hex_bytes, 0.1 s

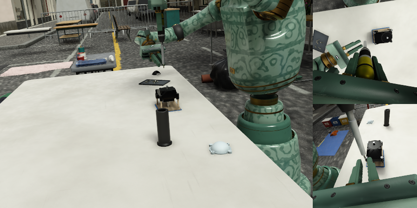R -1 265 1411, 36 45 -82, -92 0 -40, 13. L 10 107 1383, -1 100 0, -21 0 -98, 31. Base. Camera 428, -2 31 95, 100 8 0

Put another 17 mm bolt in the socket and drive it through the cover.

7FE8057F8800800800E10800800800800800800CEB800800800
